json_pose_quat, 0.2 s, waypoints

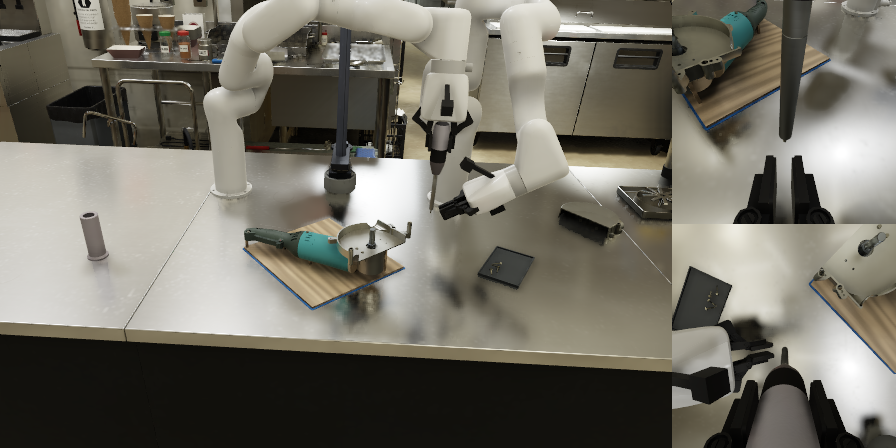R 330 239 280, 19 -1 -98, -9 -100 -1, 38. L 330 286 105, -2 -86 -51, -100 0 4, 11. Camera 1468 48 674, -88 -3 -48, -5 100 3
{"right": {"position": [0.330, 0.239, 0.280], "rotation": [0.001, 0.994, -0.043, 0.096], "gripper": 0.038}, "left": {"position": [0.330, 0.286, 0.105], "rotation": [0.361, 0.622, -0.608, 0.336], "gripper": 0.011}}

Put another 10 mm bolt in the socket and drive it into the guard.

{"right": {"position": [0.350, 0.222, 0.297], "rotation": [-0.001, 0.994, -0.039, 0.099], "gripper": 0.000}, "left": {"position": [0.338, 0.310, 0.115], "rotation": [0.289, 0.621, -0.656, 0.317], "gripper": 0.015}}
